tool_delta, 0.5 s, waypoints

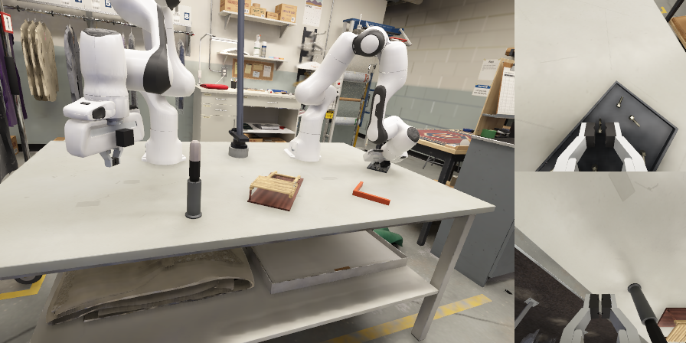R -328 235 642, 0 100 1, 28 -1 96, 3. L 667 383 1397, -13 70 70, 98 0 19, 11. Camera 406, 3 33 94, 100 -10 0

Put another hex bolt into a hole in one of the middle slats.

R500500500500500500504 L495500504
